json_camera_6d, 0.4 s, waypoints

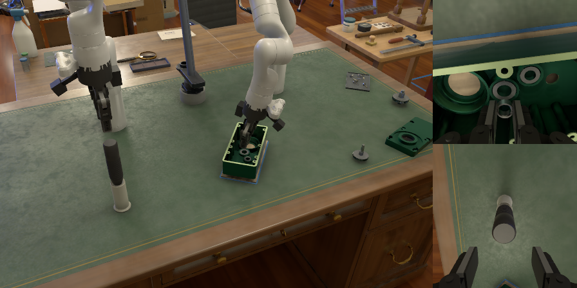R -267 -64 960, 0 80 60, -40 -55 73, 54. L 92 -14 1271, -19 75 63, -38 54 -75, 16. Camera 829, 0 -80 -60
{"right": {"position": [-0.267, -0.064, 0.960], "rotation": [-0.915, 0.239, -0.325, -0.404, -0.550, 0.732], "gripper": 0.054}, "left": {"position": [0.092, -0.014, 1.271], "rotation": [0.905, 0.385, -0.180, -0.379, 0.538, -0.753], "gripper": 0.016}}

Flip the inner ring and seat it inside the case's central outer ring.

{"right": {"position": [-0.268, -0.064, 0.960], "rotation": [-0.914, 0.245, -0.322, -0.405, -0.549, 0.731], "gripper": 0.053}, "left": {"position": [0.092, 0.004, 1.284], "rotation": [0.900, 0.398, -0.177, -0.383, 0.530, -0.757], "gripper": 0.000}}
